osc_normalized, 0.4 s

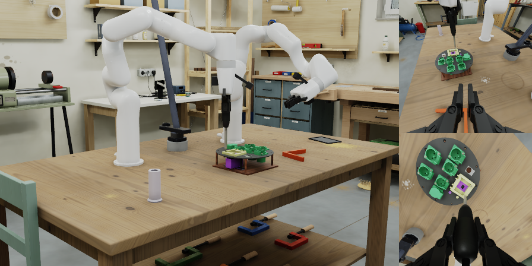R 412 -106 259, 2 0 -100, 56 -82 2, 31. L 443 284 242, -23 -87 -44, -97 26 0, 8. Camera 1681 -1496 498, -70 69 -18, 70 72 0

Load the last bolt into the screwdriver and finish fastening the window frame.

[0.000, 0.003, -0.038, 0.000, 0.000, 0.000, 1.00, 0.000, 0.000, 0.000, 0.000, 0.000, 0.000, 0.80]
